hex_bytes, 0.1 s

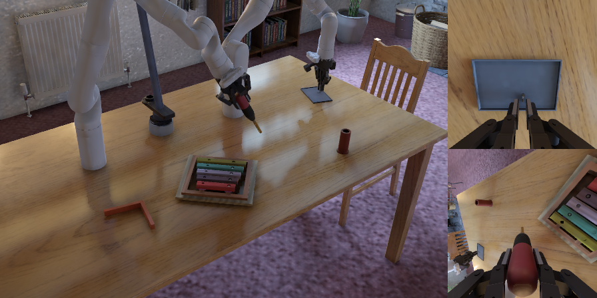R 74 852 1601, 44 87 23, -76 50 -41, 35. L 470 1083 2193, 0 100 0, -29 0 96, 11. Camera 1126, 1 55 84, 100 -2 0

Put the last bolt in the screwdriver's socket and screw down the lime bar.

801801800800800800FFF7F57F7801800800800DE4
